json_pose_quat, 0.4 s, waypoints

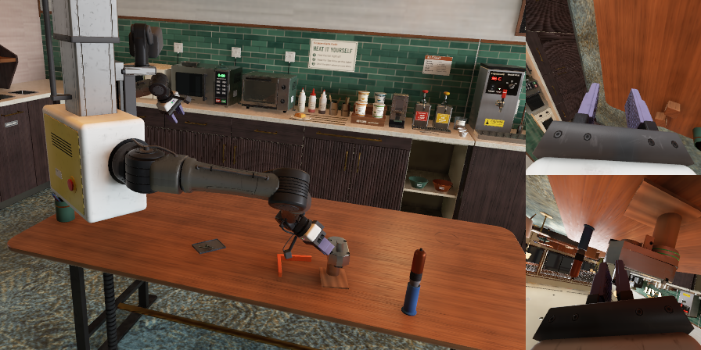R 596 -427 154, 54 -56 -62, 39 83 -41, 11. L 527 403 454, 56 15 -82, -79 -21 -58, 43. Base. Camera -492 -1245 867, 65 69 -33, 74 -67 6
{"right": {"position": [0.596, -0.427, 0.154], "rotation": [0.337, 0.114, 0.894, -0.273], "gripper": 0.011}, "left": {"position": [0.527, 0.403, 0.454], "rotation": [0.241, -0.757, 0.579, -0.184], "gripper": 0.043}, "base": [0.000, 0.000, 0.000]}

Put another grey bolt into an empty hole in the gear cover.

{"right": {"position": [0.595, -0.427, 0.145], "rotation": [0.337, 0.114, 0.894, -0.272], "gripper": 0.008}}
